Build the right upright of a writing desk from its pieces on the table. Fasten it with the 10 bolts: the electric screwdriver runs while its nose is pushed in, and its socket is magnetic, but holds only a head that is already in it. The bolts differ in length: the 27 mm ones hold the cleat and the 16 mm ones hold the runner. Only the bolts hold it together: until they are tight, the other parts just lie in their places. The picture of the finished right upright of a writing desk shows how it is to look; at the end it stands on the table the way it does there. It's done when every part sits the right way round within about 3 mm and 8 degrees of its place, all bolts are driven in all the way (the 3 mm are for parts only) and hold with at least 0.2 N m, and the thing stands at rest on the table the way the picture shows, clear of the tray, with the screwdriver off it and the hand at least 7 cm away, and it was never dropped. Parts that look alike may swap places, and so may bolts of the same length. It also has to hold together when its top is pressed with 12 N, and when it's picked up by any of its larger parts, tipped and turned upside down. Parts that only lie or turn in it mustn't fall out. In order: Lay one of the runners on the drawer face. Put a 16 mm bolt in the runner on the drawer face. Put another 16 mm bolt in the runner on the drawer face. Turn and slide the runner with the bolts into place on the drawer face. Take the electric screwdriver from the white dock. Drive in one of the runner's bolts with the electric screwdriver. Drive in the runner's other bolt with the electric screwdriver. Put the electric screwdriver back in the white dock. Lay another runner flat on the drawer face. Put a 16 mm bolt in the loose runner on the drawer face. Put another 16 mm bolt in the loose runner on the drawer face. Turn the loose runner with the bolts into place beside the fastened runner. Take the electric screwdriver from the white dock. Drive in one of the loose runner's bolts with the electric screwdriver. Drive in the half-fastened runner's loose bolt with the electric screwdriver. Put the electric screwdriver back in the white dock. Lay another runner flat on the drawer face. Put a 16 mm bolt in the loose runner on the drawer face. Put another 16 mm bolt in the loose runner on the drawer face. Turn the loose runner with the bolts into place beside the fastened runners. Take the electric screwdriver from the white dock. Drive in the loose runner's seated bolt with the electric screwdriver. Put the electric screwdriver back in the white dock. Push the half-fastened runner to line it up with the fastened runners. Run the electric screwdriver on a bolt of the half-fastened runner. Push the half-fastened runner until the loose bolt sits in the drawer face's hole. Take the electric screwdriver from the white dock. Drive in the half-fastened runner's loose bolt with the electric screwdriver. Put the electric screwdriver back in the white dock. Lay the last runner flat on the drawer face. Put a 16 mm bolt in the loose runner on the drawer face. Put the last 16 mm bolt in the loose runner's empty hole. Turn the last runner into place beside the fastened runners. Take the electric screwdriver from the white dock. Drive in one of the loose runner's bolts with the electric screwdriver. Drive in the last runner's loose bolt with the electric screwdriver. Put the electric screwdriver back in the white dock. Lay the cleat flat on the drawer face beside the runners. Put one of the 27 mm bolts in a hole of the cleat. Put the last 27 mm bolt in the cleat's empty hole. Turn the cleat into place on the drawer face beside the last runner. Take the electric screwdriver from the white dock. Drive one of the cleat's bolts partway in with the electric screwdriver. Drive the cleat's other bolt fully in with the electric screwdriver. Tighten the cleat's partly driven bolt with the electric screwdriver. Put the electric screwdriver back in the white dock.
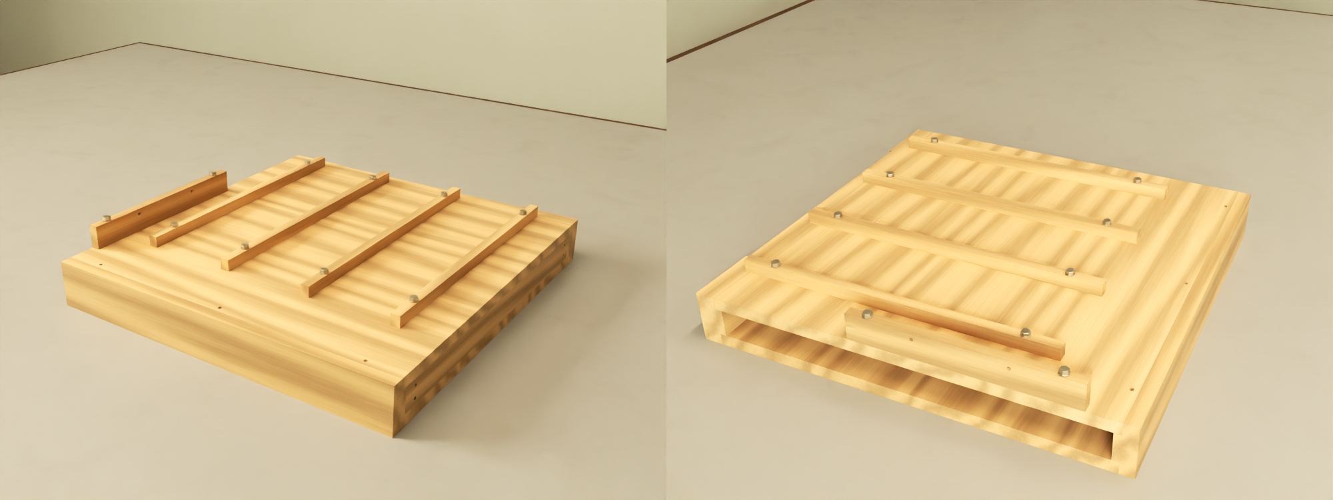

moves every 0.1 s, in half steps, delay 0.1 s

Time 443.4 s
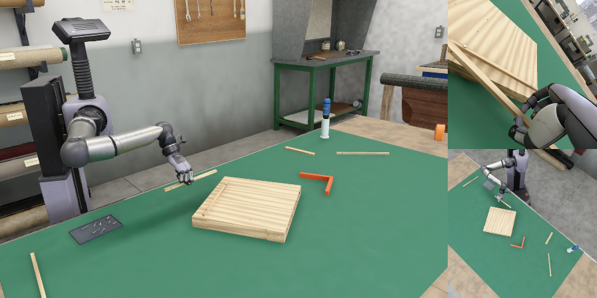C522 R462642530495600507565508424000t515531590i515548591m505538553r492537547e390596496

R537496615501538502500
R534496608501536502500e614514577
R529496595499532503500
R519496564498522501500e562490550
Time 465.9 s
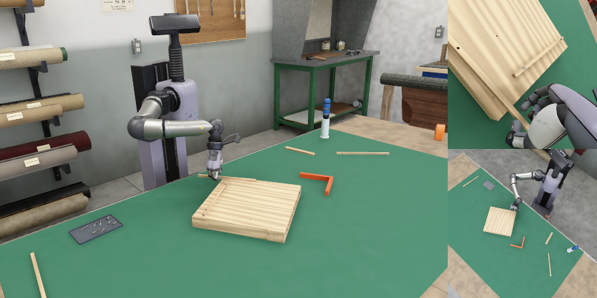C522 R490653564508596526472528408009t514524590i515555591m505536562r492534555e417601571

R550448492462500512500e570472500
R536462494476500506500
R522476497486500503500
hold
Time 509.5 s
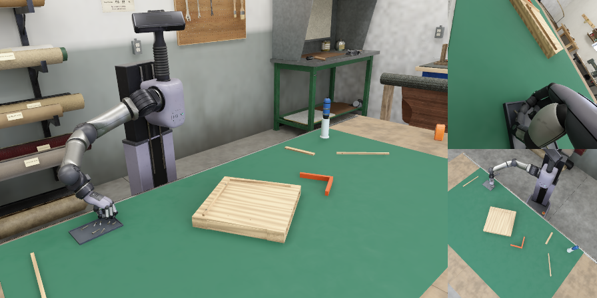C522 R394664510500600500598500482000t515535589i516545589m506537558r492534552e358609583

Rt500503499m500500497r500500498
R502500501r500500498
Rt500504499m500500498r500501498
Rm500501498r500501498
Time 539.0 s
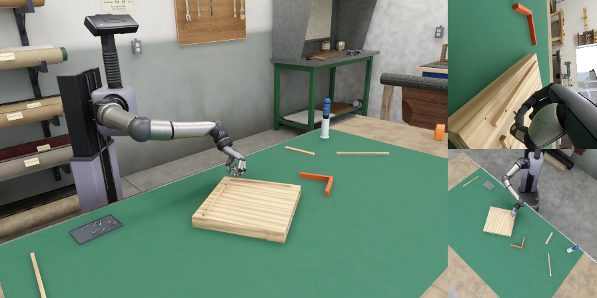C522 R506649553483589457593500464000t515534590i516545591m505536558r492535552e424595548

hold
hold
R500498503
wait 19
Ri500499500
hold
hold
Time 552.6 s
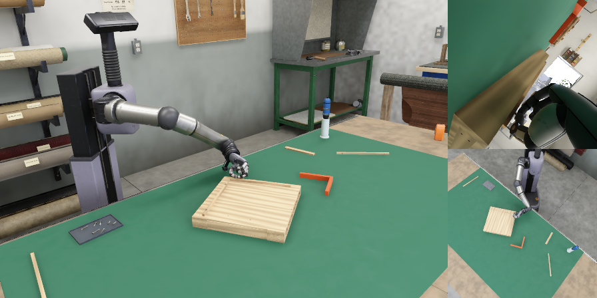C522 R506651555465524409594504465000t515534590i516545591m505536558r492535552e443594577

hold
hold
hold
R498498501
R498500501
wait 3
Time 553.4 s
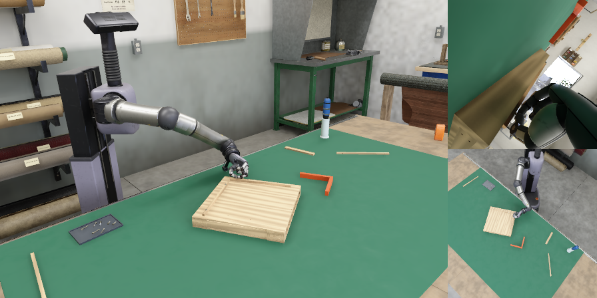C522 R506651555465524409594504465000t515534590i516545591m505536558r492535552e443595577

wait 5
Rm500500501
hold
hold
hold
hold
Rt500499500i500501500
Rt500498500i500502500
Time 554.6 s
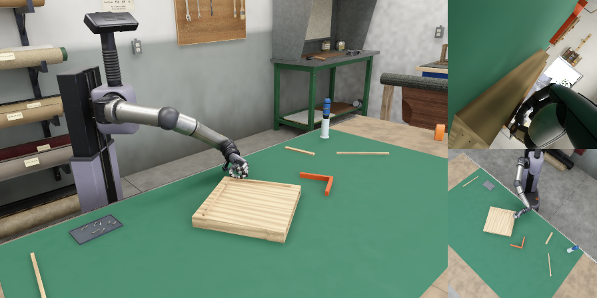C522 R506651555465524409594504465000t515534590i516545591m505536558r492535552e443595577

Rt500497500i500503500
Rt500496500i499505500m500500501r500500502
Rt500496500m500500502r500499503
Ri499503501
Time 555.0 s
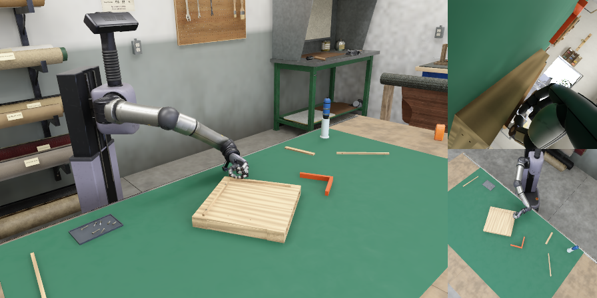C522 R506651555465524409594504465000t515531590i515549591m505536559r492535552e443595577

Rm500500502r500499502
Rt500499501m500500502
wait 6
R499496506502500499500
R502488513509500496500
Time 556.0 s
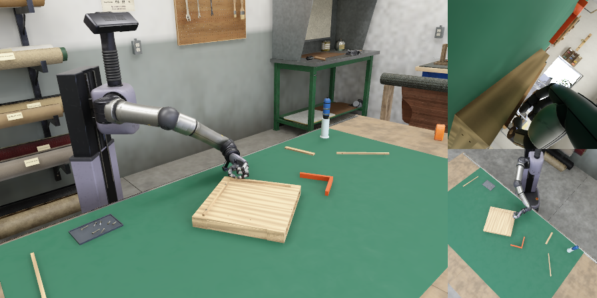C522 R506651555465524409594504465003t515528591i515551592m505536562r492534555e443595577

R504480517520500491500
R504474512533502484500
R501470502544502479500
R498472494550502477500e467460430
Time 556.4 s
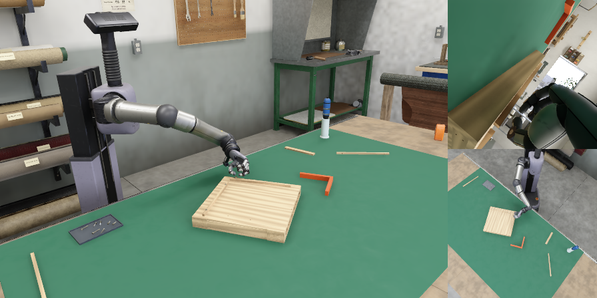C522 R507649557467536413594503465003t515528591i515551592m505536562r492534555e443592575

R496472491553502475500
R495474489550502477500
R496478491544502479500
R497484495530502486500
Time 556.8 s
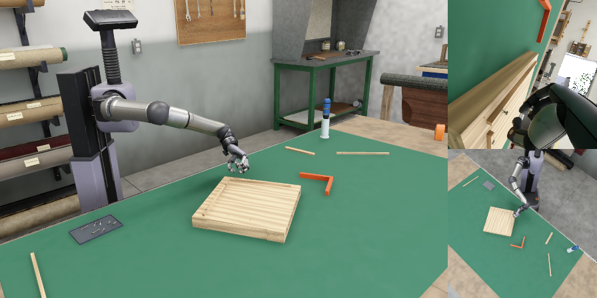C522 R507646556472563427594501465003t515528591i515551592m505536562r492534555e437586564

hold
hold
hold
hold
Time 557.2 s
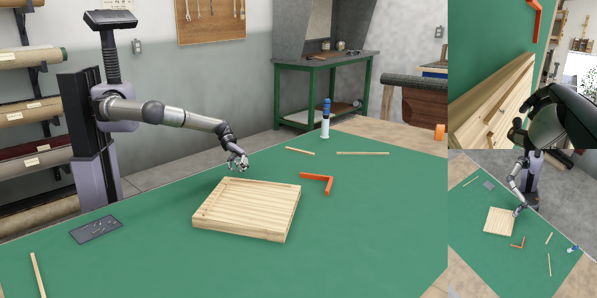C522 R507645555475571434593500464003t515528591i515551592m505536562r492534555e434584560

hold
hold
hold
R498498501
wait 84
E492501
E469503
E436507
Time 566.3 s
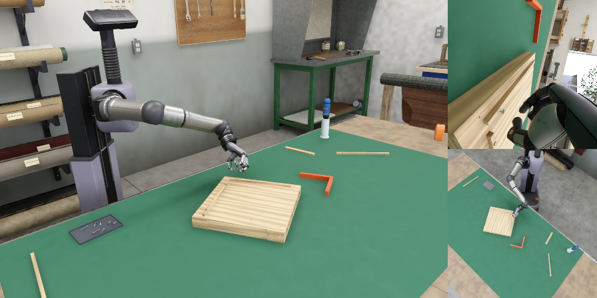C522 R507645555474571434593500464003t515528591i515551592m505536562r492534555e434584560

E403511
E379513
E370514
E376513
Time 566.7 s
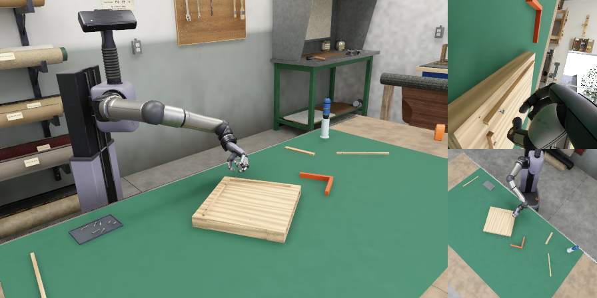C522 R507645555474571434593500464003t515528591i515551592m505536562r492534555e434584560

E398511
E433507
hold
hold
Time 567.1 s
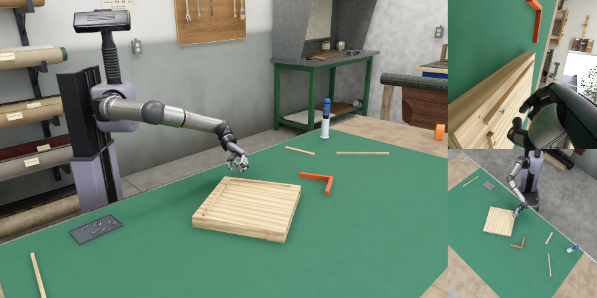C522 R507645555474571434593500464003t515528591i515551592m505536562r492534555e434584560

hold
hold
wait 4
R492498497502498500500
R469498485506494500500
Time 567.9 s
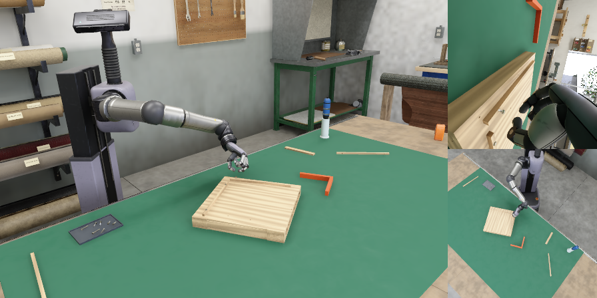C522 R507645555474571434593500464003t515528591i515551592m505536562r492534555e434584560

R440498469512490499500
R409496455518484499500
R386494445522480500500
R372494440526478500500e344500389
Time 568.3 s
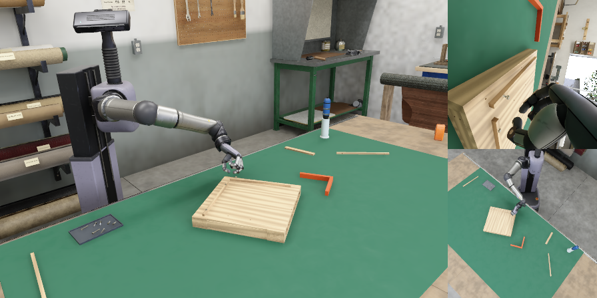C522 R500645551478574436595502469003t515528591i515551592m505536562r492534555e427581551

R366496439528478500500
R367494437528478500500
R367494437528478500500
R367494437526478500500
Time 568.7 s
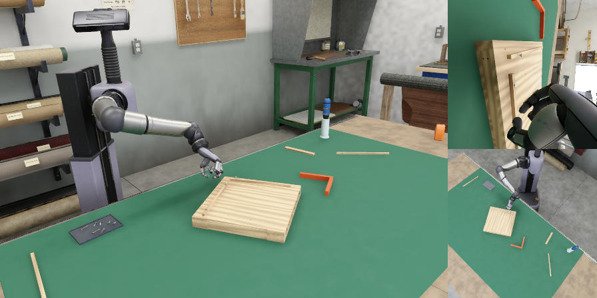C522 R480645541485582445598506481003t515528591i515551592m505536562r492534555e401582535

R367496437528478500500
R369496435528478500500
R371496434526478500500
R373496430526478498500
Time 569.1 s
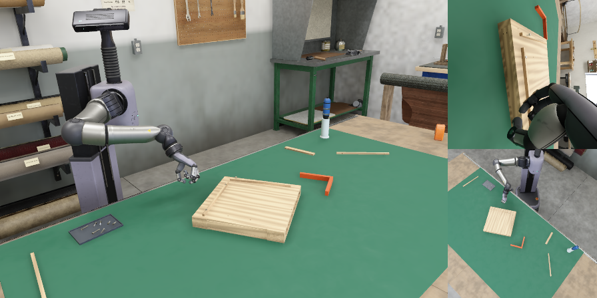C522 R460644531491590457600508495003t515528591i515551592m505536562r492534555e369591531

R373496428526476498500
R372496426526476500500e383544561
R370494425526476500500
R369494427526476500500
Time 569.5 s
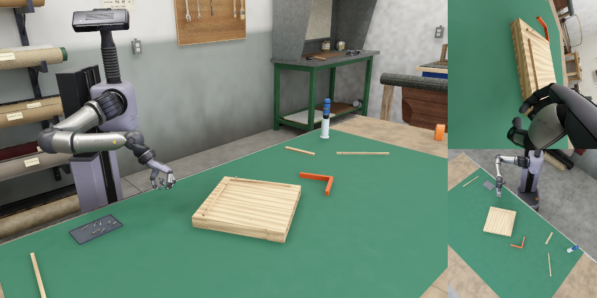C522 R440644520496595470599507508003t515528591i515551592m505536562r492534555e345600539

R371492430526476498500
R373494432526476498500
R375496436528476500500e480516520
R377502436526476500500
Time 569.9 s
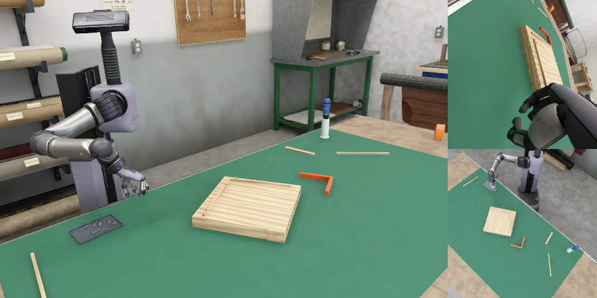C522 R419644509499599484598505521003t515528591i515551592m505536562r492534555e335604547

R386518441524478500500
R415552457518484499500
R448580474512490501500
R475588488e514524499
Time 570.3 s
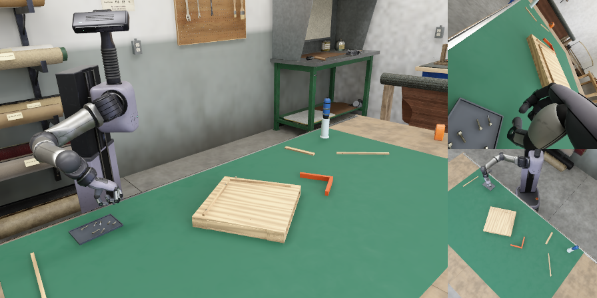C522 R401646500501600497594500533003t515528591i515551592m505536562r492534555e334606548

R490574495
R498548500
hold
hold
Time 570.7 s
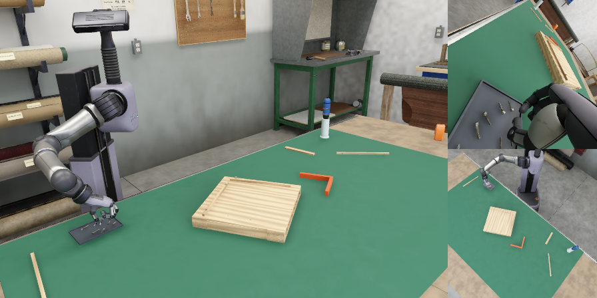C522 R398658498500600500594500535003t515528591i515551592m505536562r492534555e336609548

hold
hold
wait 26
R502500504500498500500
R501504514500496500500
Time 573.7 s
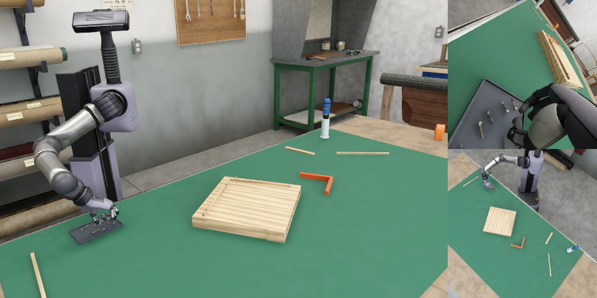C522 R398660498500600500594500535003t515528591i515551592m505536562r492534555e336609548

R500510524500494500500
R500516530500494500500
R498518528
R498518520
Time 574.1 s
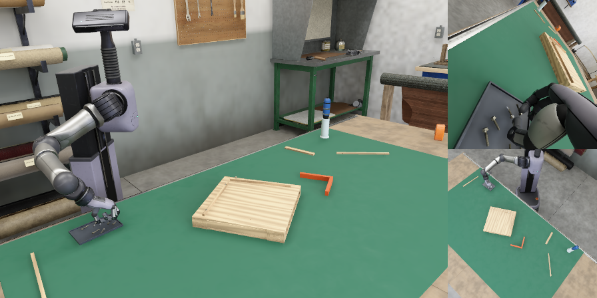C522 R397662501500600500593500538003t515528591i515551592m505536562r492534555e335610549

R499516510
hold
hold
hold
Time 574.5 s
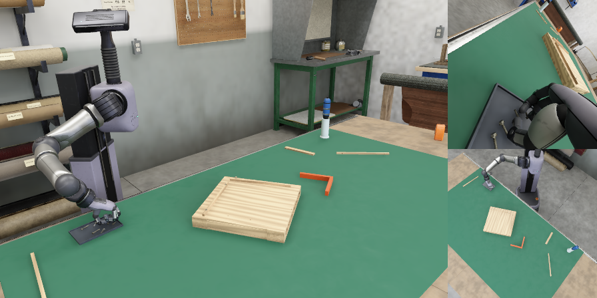C522 R397664503500600500592500538003t515528591i515551592m505536562r492534555e334610550

R502500502
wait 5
R502500502
hold
R502502502
Rt500502500i500498500
Rt500503499i501497499
R500502500t500505498i501495498m500500498r500500498
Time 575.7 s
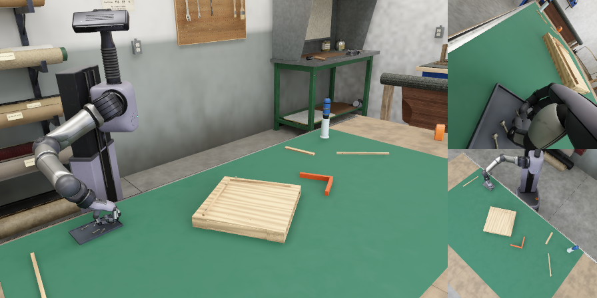C522 R397664503500600500592500538002t515528591i515551592m505536562r492534555e334611550

Rt500506497i501494497m500500497
Rt501506498r500500497
Rt500504498m500500497
R502500502i500497499m500500497r500500498
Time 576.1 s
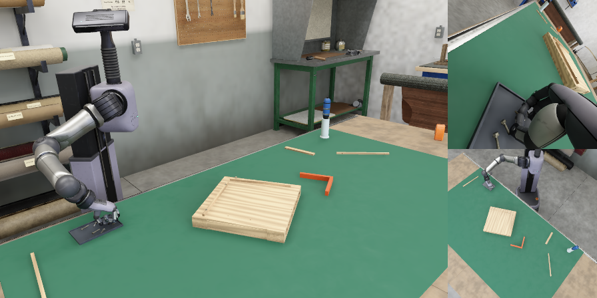C522 R397665503500600500592500538000t515533589i516545590m506536559r492534553e334611550

Rt500503499r500500498
Rm500500497r500500498
Rt500502500i500498500r500500498
R502502502r500501498
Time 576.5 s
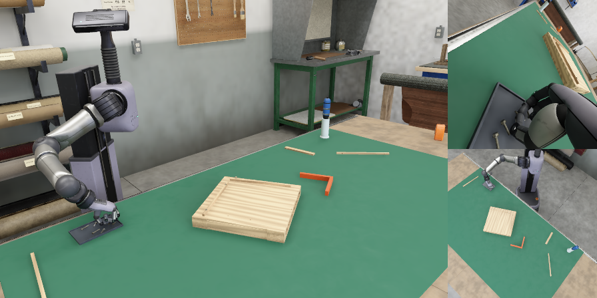C522 R397665503500600500592500538000t515534589i516545590m506536556r492534550e334611550

Rt501504498i501497498m500501499
Ri501496498m500501499
R502500502t501505498m500501499r500501499
Rm500501499
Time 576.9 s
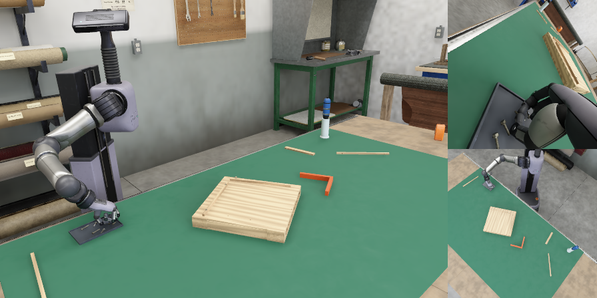C522 R397665503500600500592500538000t515534589i516545590m506537554r492535549e334611550

Rr500501499
hold
Rr500501499
hold
